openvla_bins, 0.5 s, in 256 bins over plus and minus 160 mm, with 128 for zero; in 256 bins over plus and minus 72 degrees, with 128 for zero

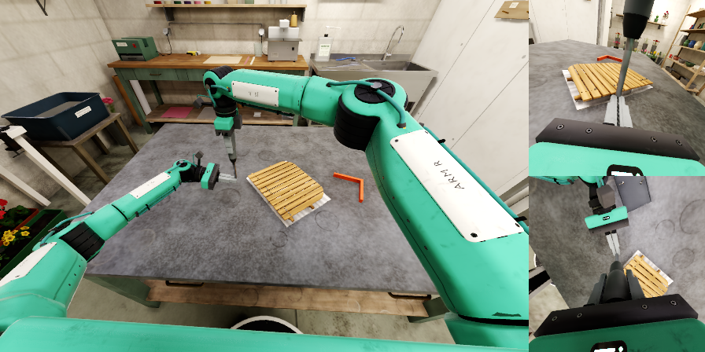R -117 -105 623, 0 73 69, 12 -68 72, 34. L -127 16 739, 98 17 10, -5 69 -72, 2. Base. Camera 601, 0 -72 -69

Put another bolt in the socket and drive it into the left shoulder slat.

128 128 128 128 128 128 57 128 128 128 128 128 128 35 128 128 128
